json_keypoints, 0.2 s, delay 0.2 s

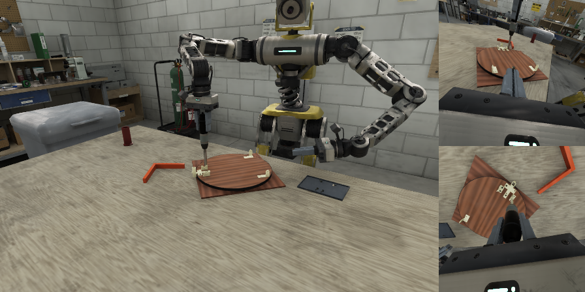R 514 -183 190, 0 0 -100, 0 -100 0, 31. L 392 131 99, 31 -94 -15, -95 -31 0, 2. Base. Camera 1280 328 481, -80 -47 -37, -49 87 -4
{"right": {"points": [513.8, -183.5, 310.4, 514.0, -157.7, 190.5, 514.1, -208.4, 190.3]}, "left": {"points": [354.5, 243.5, 116.7, 381.5, 127.4, 99.0, 402.0, 134.1, 99.0]}, "base": [0.0, 0.0, 0.000]}

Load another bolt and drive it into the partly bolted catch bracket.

{"right": {"points": [513.6, -184.4, 308.3, 514.0, -163.5, 188.4, 514.0, -204.2, 188.2]}, "left": {"points": [354.3, 243.6, 116.7, 382.1, 127.7, 99.1, 401.1, 134.0, 99.1]}}
